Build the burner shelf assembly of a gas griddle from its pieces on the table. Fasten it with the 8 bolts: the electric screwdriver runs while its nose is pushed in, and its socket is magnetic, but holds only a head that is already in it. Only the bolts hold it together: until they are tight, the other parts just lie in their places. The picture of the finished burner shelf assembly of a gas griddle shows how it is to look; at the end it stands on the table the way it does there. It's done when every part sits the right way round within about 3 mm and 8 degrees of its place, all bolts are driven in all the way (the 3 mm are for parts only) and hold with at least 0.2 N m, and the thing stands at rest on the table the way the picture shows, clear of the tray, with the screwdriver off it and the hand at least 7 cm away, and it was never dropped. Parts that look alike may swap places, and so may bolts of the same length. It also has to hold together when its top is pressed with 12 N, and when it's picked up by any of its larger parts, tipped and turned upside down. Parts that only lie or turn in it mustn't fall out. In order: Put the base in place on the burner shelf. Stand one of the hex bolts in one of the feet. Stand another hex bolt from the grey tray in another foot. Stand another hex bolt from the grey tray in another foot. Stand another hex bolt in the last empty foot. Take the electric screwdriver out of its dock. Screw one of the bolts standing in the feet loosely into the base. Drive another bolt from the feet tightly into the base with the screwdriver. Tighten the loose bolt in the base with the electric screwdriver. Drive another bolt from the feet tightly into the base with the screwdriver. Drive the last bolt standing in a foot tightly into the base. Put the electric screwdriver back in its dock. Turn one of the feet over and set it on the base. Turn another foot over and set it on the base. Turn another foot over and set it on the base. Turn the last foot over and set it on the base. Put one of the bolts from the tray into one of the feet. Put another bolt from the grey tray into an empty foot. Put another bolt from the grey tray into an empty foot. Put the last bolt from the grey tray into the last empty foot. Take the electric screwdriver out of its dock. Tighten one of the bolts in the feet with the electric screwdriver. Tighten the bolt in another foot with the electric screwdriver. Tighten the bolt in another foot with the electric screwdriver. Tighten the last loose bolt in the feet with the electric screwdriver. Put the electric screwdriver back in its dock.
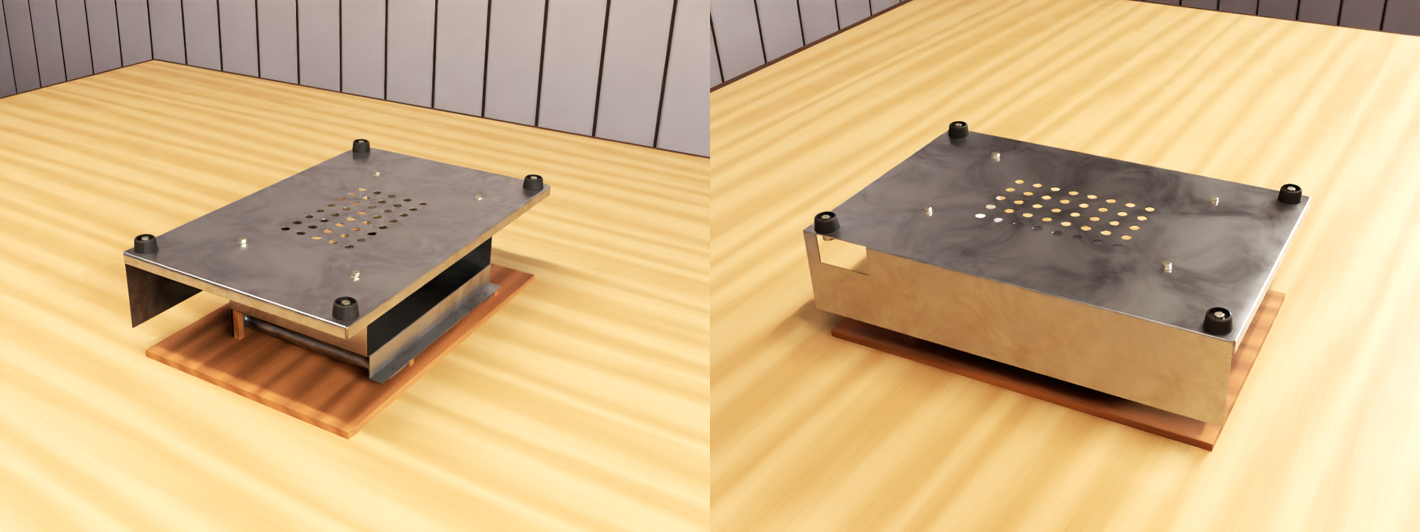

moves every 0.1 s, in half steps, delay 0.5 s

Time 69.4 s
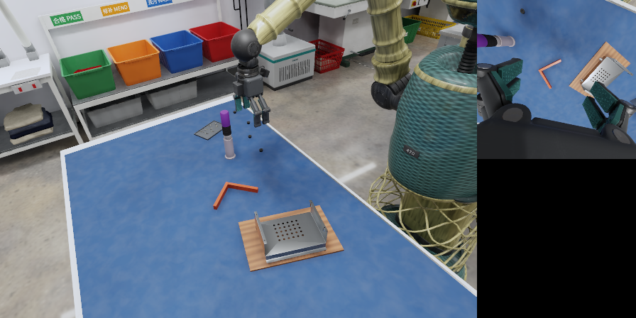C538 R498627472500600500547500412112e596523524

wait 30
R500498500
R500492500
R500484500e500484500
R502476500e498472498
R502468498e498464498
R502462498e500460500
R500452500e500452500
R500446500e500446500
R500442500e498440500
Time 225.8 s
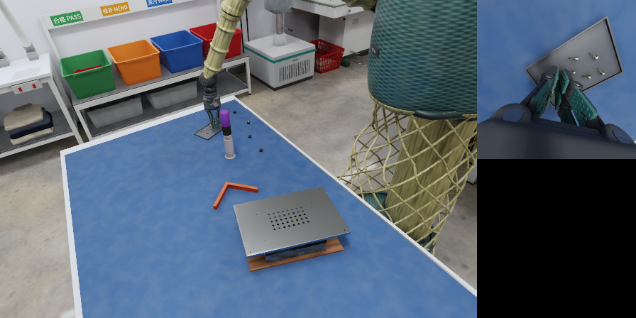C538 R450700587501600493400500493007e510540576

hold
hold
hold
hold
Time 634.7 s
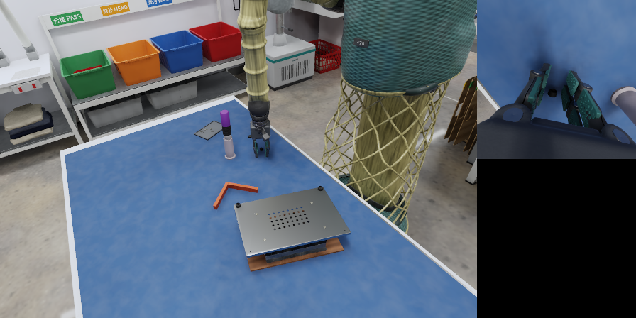C538 R506701523500600506400500503032e510525506

hold
hold
hold
hold
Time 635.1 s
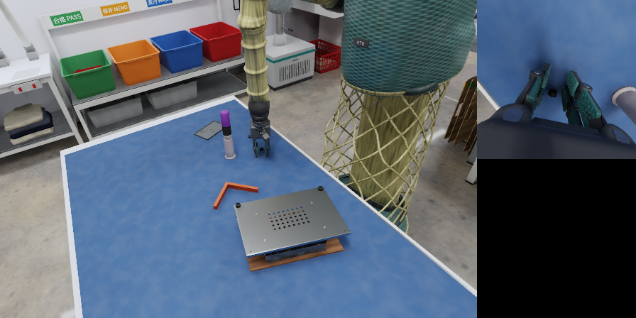C538 R506701523500600506400500503032e510525506

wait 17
R500500502500500500468
hold
hold
R500500500
hold
hold
hold
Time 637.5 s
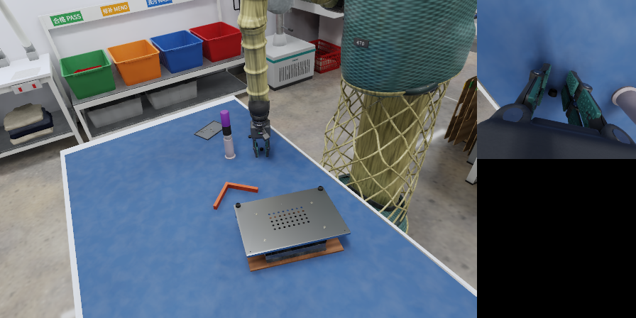C538 R506701524500600506400500503016e510525506

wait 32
R500486500
R500464500
R502440498498500498500
R503420494493500495500
R507420485489502489500
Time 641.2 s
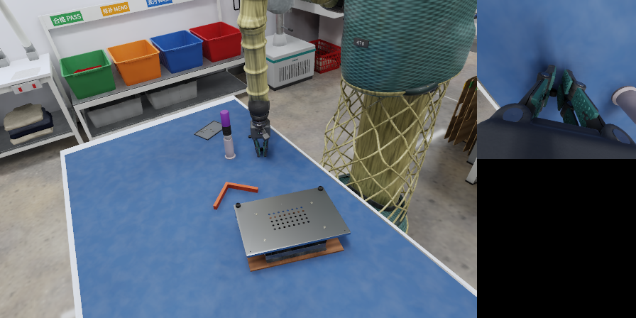C538 R506701524500600506400500503015e510525506

R508432477483504486500
R509442471480504484500
R511450467480504482500
R513462465478504480500e408506668
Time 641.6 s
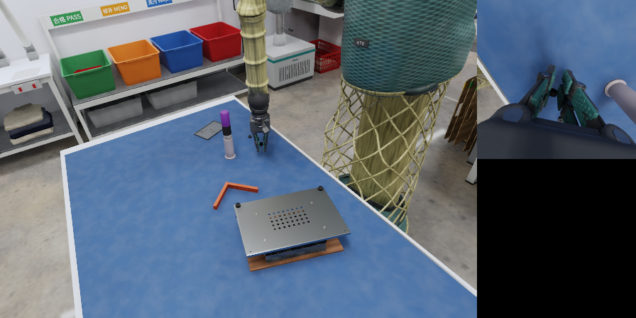C538 R506692523501600504400501503015e510517510

R515472464476504480500
R512476463476506480500
R514478460476506478500
R518484454474506476500
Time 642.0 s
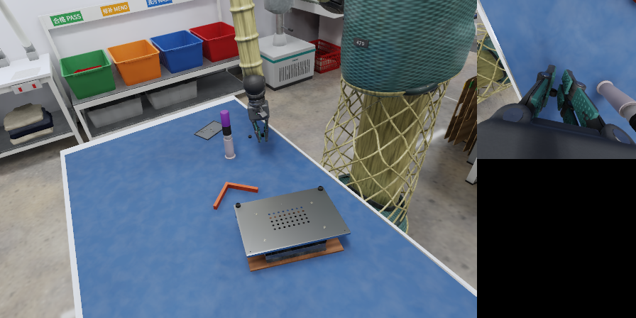C538 R508677518510599492401511504015e499502535

R519488452472506477500
R519488448472508477500
R522486440470508477500
R527484431469508475500
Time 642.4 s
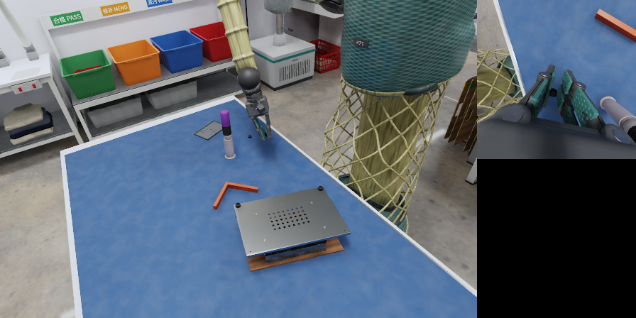C538 R511671510523594475403525505015e483505567

R529484423470510477500
R532486416470512479500
R537488410470514481500
R543488405470514485500
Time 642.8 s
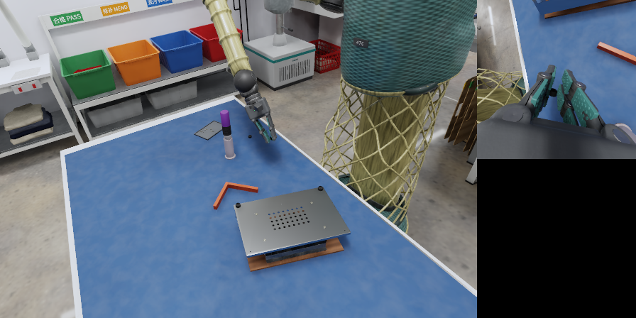C538 R515668499537582456409542503015e470526595

R545488403473516491500
R545490403473518495500
R547494403474518501500e500544418
R547496405472520505500e504530397
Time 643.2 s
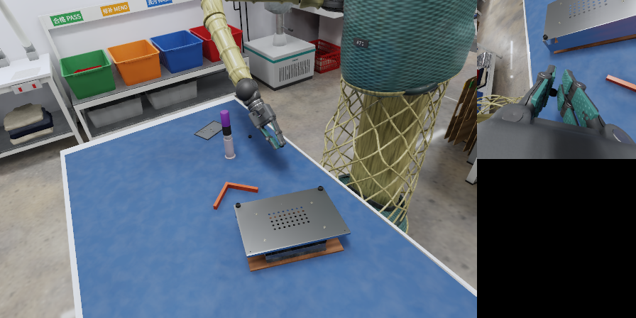C538 R521664481545564438417556498015e464553609

R547500405471524511500e510516374
R551502407470528519500e520514355
R551502409470534527500e531520346
R554508414471538533500
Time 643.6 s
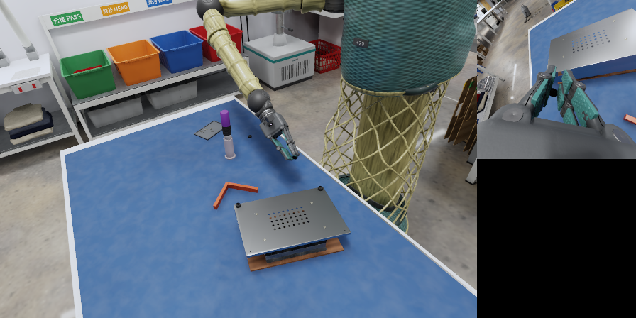C538 R532661458539546420420560496015e463572595

R552508420472540539500e554572358
R551506425474542543500e566592369
R551508425480542544500
R554512418484540544500
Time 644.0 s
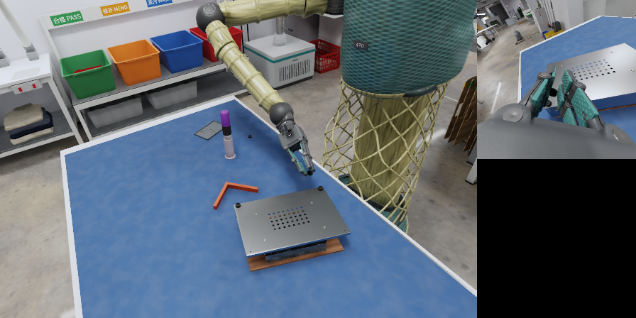C538 R542661437517531406412548500015e467575566

R554516414490536539500
R548524419495528529500
R538530434496520518500e574570438
R522540454e547582483
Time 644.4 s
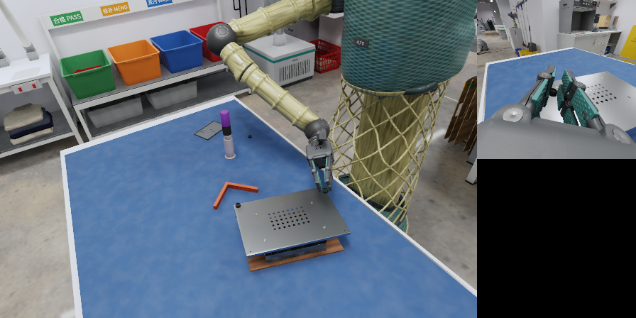C538 R551662420482513402404521520015e480591536

R509544473500504504500
R503538488500500502500e516536500
R503526494
hold
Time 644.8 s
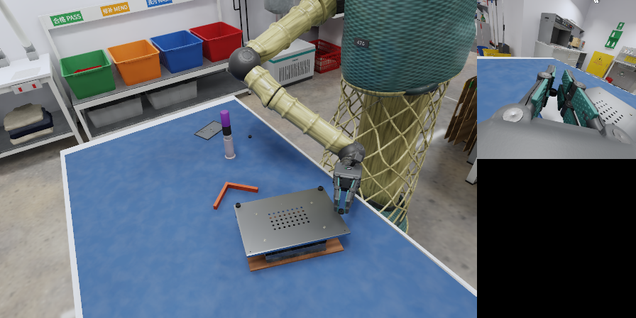C538 R560666405462501408408503538015e495601518

hold
hold
hold
hold
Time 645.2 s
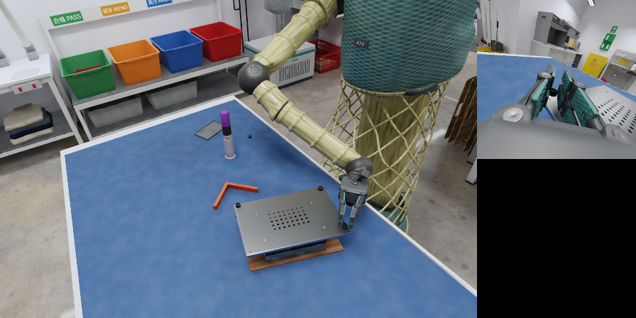C538 R562675399459500409409500541015e503615515

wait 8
R500502500
R500506500
R500506500
R502506500
R502506500
R500506500
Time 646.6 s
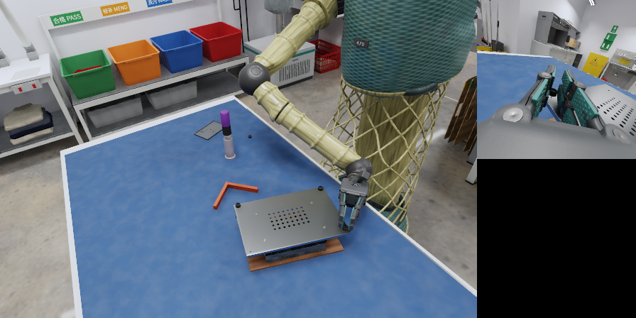C538 R562675399459500409409500541015e503615515

hold
R500500500500500502517
hold
hold
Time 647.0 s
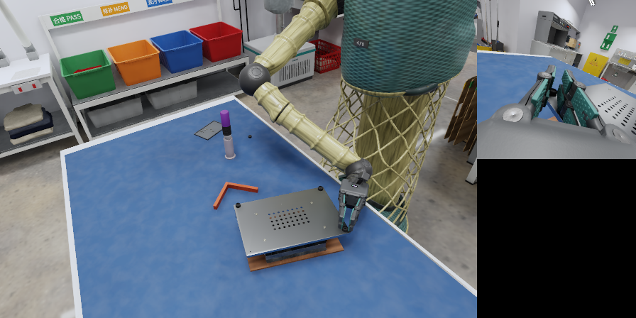C538 R562676399459500409409500541015e503615515

hold
hold
hold
hold
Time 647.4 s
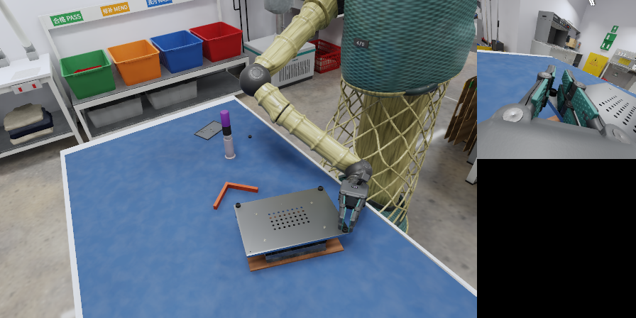C538 R562677399459500409409500541015e504616515

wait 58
R502496502
R505480510
R504462524500500500505
R501452546
R490454565502500504500
R476470583503500508500
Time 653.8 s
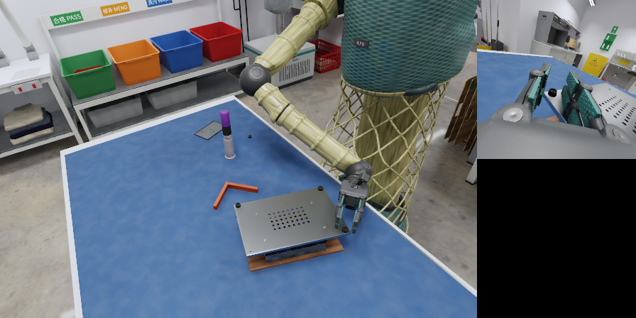C538 R562677399459500409409500541032e504616515

R467488592503500510500
R461504594505500514500
R457510595506502516500
R457514593508502517500
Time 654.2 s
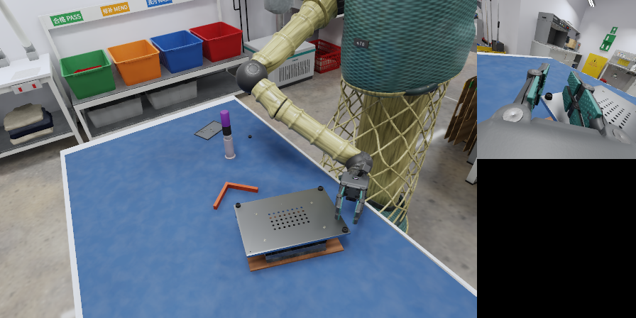C538 R562670404459500409409500541037e500612517

R459516594508500521500e466474544
R459516594508500521500
R459516592508500521500
R457514595510498521500
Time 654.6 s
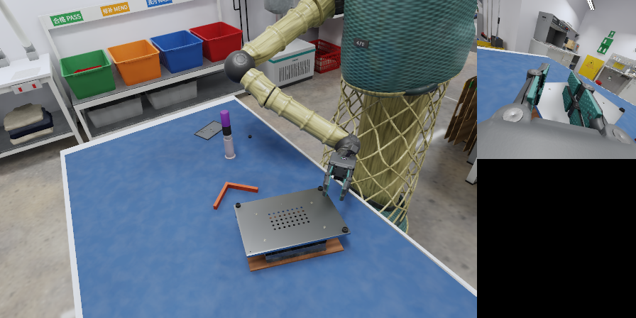C538 R556666424459500409409491540037e489606528

R457514593512492519500
R456514589515478515500e461422554
R456512585521462512500
R459508572523452510500
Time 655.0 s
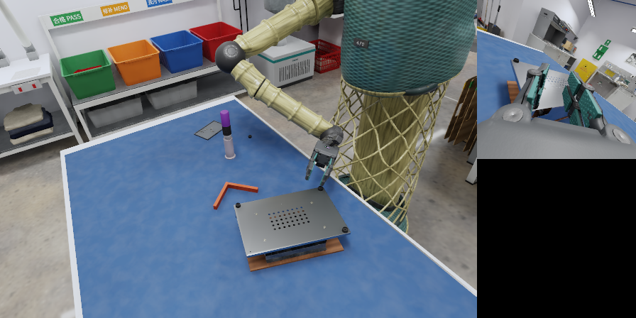C538 R547669445459500409411476539037e481600539

R462508566525448506500
R464508564527446505500
R462508566527446505500e502368522
R457508575525446508500
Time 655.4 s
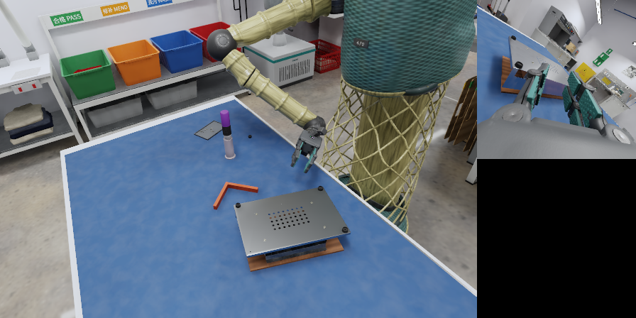C538 R538672465467504406413461529037e473590550

R454510583525448510500e518390502
R450514589525454512500
R453516591527460513500e526420477
R453514593527468513500e529428469
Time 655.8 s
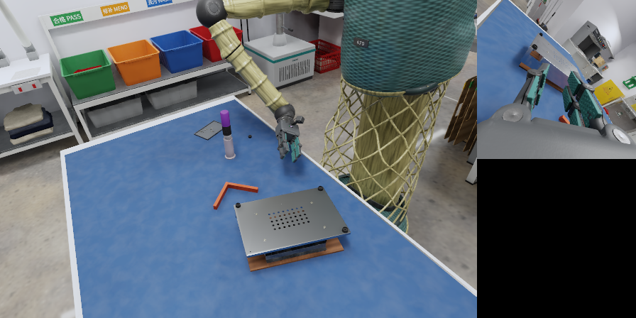C538 R530673480503519402412455488037e468561561

R453512595530476515500
R453512595538484518500e538434456
R457510593544490520500
R462510584550498521500e554436432
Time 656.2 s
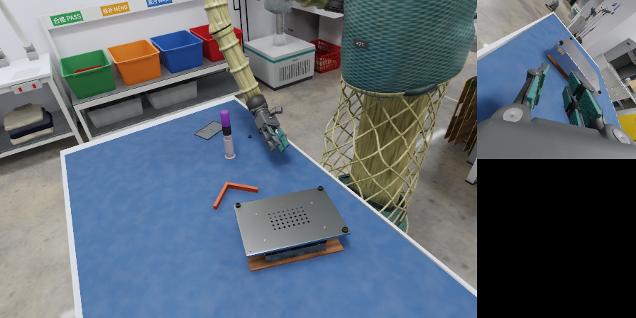C538 R520676501539539417429455446037e472535561

R465510578554508523500
R470506565556518523500e568448417
R476508559556524523500
R477512554553528525500e568478411
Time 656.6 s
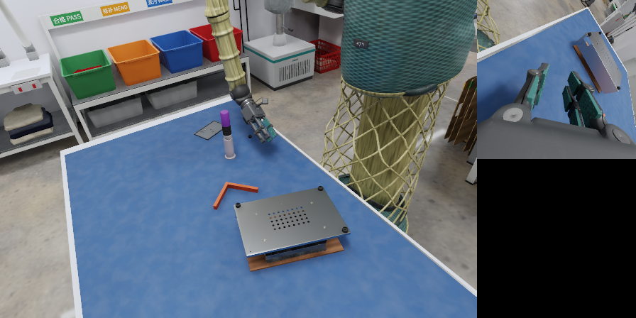C538 R511678519545559433442462428037e477524556

R475516555551530525500
R474530561545530526500
R474544561534528523500
R482554542522518516500
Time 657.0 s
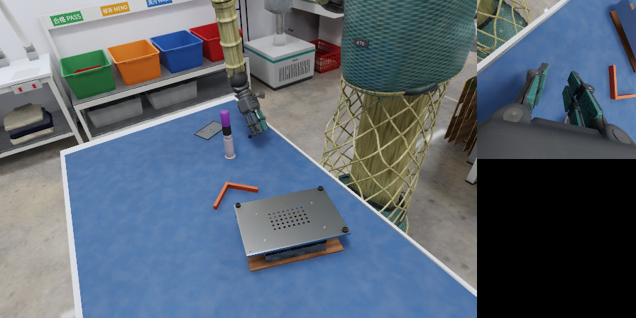C538 R504680536531585459442483420037e489512542

R490556521511508507500
R495548507504502504500
R496532500
R500516500
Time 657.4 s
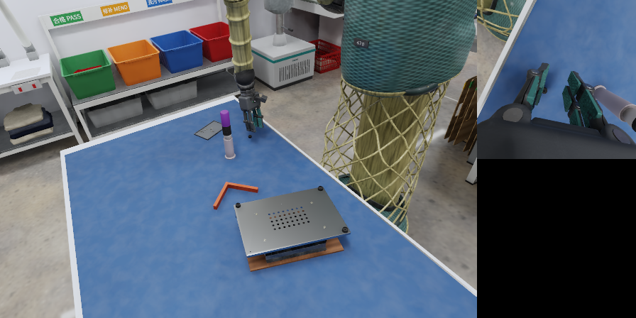C538 R499684548509599488427498432037e501511524

hold
hold
hold
hold
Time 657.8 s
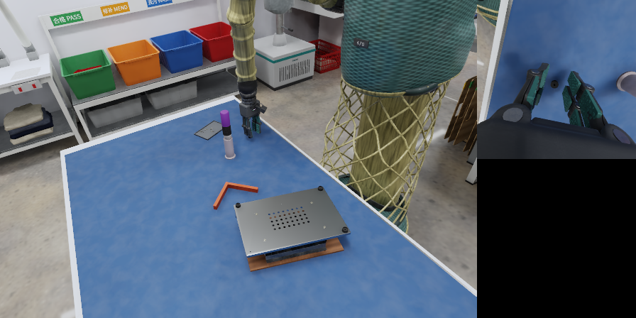C538 R497695554502600497422500438037e503526512

hold
hold
hold
hold
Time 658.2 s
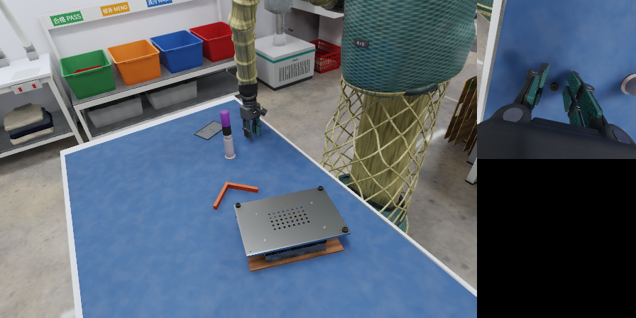C538 R497697554502600497422500438037e504529510

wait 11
R500502500500500500493
R500506498
R500510498
R500510500
R500510500
R500510500
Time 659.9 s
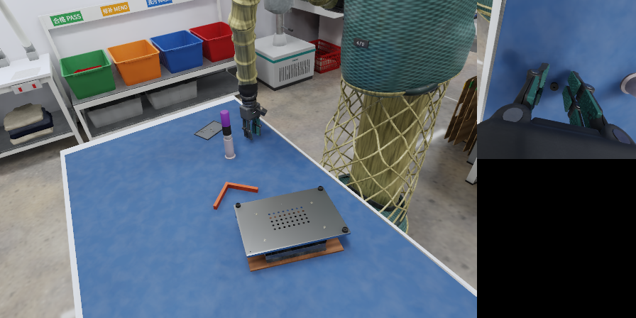C538 R497697554502600497422500438037e504529510

R500508500
R500504500
hold
R502500500500500500470
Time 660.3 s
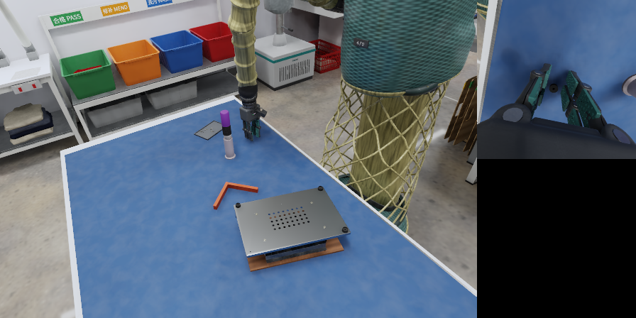C538 R496699554502600497422500438030e503531510

hold
hold
hold
hold
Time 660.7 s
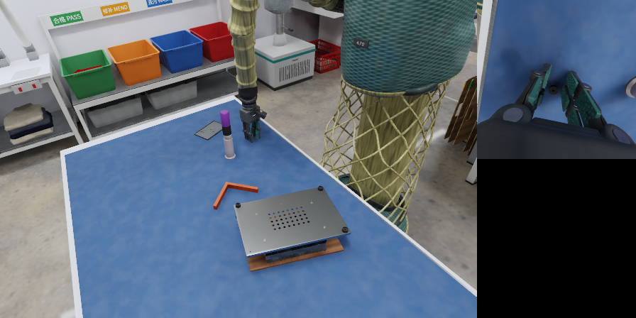C538 R496701554502600497422500438030e503533509

hold
hold
hold
hold
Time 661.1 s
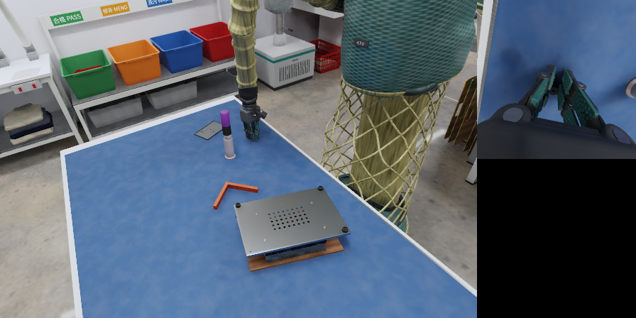C538 R497701554502600497422500438016e503533509

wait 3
R498496500496500496500
R498492500489500491500
R498490502481500486500
R498490504476500480500
R496490504472500477500
R494490505470500477500
R495492507470500477500
R496494504472500477500
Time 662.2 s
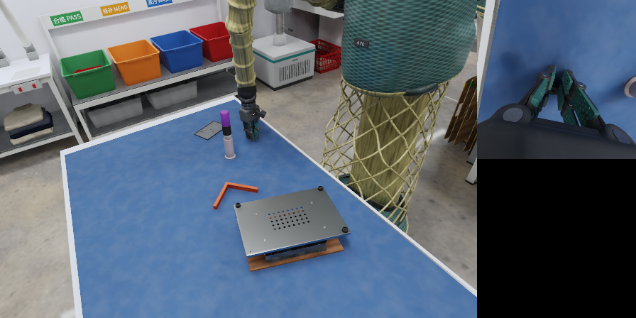C538 R496700554505600494422500438016e499531515

R496496504472500477500e464530564
R497496506472500477500
R497498506470500477500
R495498507470500477500
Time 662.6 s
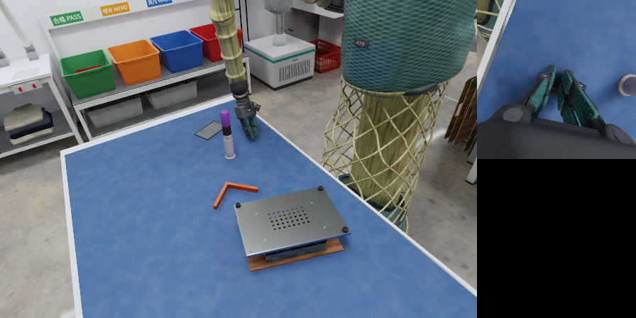C538 R496698555520595474422500438016e482527542

R495498509472500477500e473552553
R497500506472500477500
R497502506472500477500
R495502507470502477500
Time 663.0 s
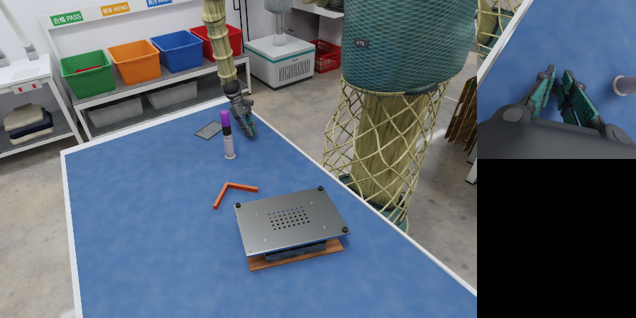C538 R495697556535582455422500438016e474532557

R495502507470502477500e483566552
R495504507472500477500
R496502504474500480500
R498502504476500482500
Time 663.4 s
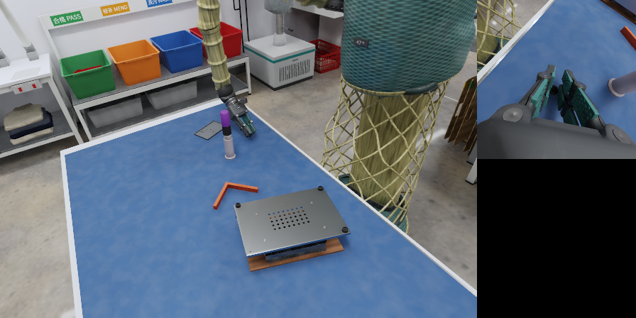C538 R493697557550561438422500438016e467546573

R500504502485502487500
R500502500493502495515
R500500498498500498512
hold
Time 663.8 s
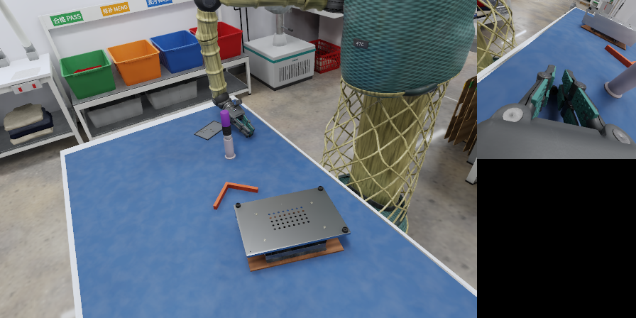C538 R492698559557539428422500438016e464556581

hold
hold
hold
hold
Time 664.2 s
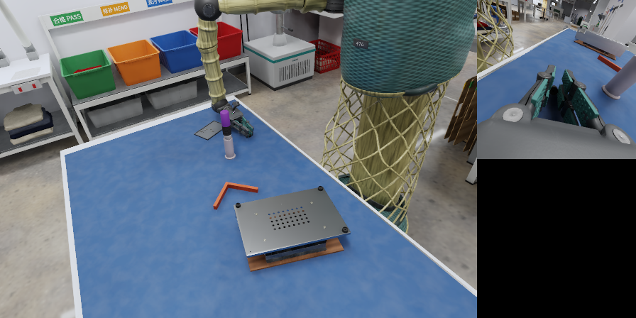C538 R492698560560525424421500438017e463565587

hold
hold
hold
hold
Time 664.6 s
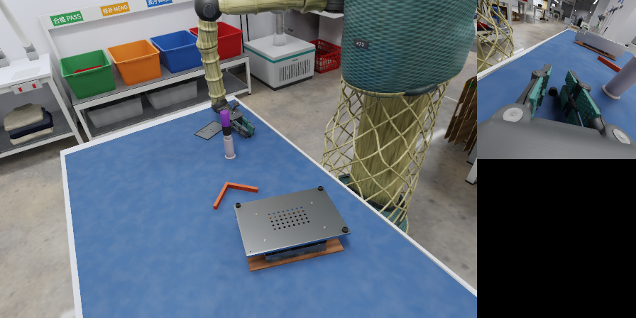C538 R492698560560524424422500438028e463565587

R502500498502500502500
R504498496511500509500
R505496493520500518500e507450465
R507496491524500522500
R507496491526500520500
R505496493526500520500
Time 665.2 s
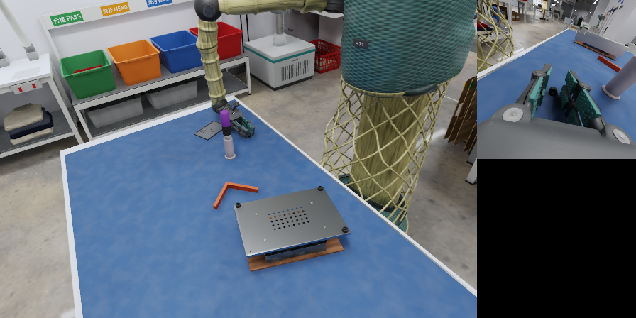C538 R492698560560525424421500438028e463565587

R505498493526500522500
R505500491526500522500e519446446
R507500491526498522500
R507500491528498521500
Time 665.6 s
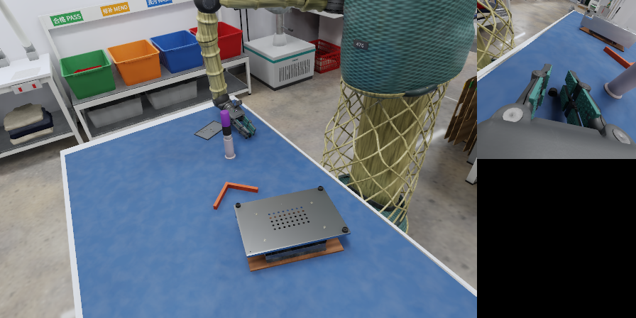C538 R493698558556543429421500438028e464556581

R507500493528500519504
R505500493526500520500
R505502491526500522500e523462451
R507502491526500522500
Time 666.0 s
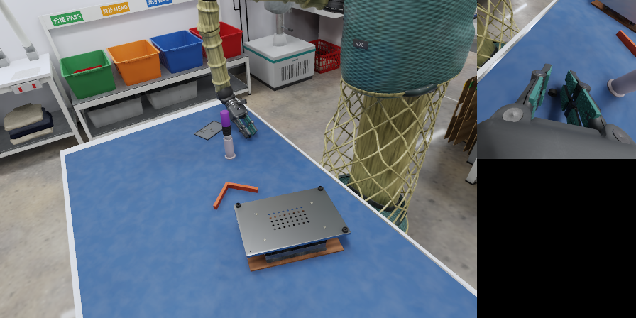C538 R494698557547564439421499438028e467544572

R507502493526500522500
R506504495526500520500e531476445
R504504496526500520500
R503504494526500522500
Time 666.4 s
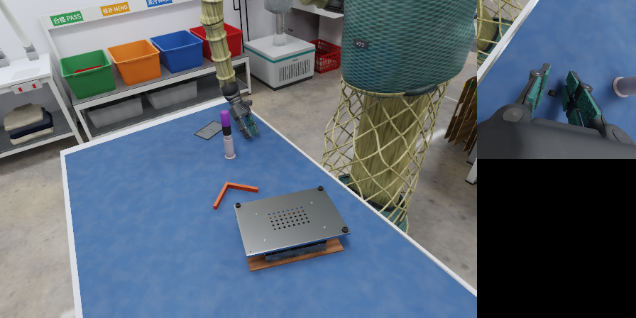C538 R495698555536581454421500438032e472534561

R505504493526500522500
R506504495526500522500
R504506496526500522500e583518365
R501508494526500522500e585524379
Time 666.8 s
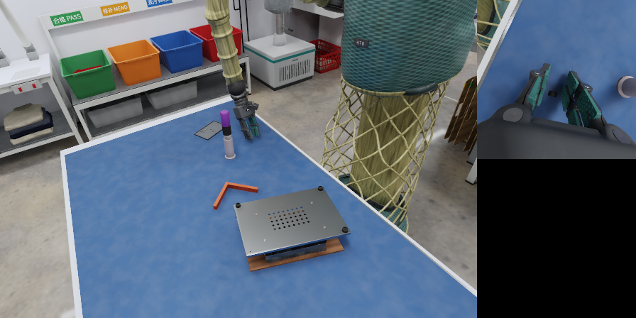C538 R496699554523593471421500438032e478528551

R502508498524500520500e584528391
R502504498515500513500
hold
R500502500
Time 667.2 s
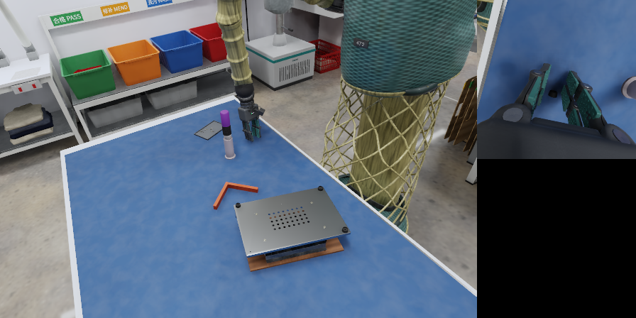C538 R497700553507599490422500438032e490527528

hold
hold
hold
hold
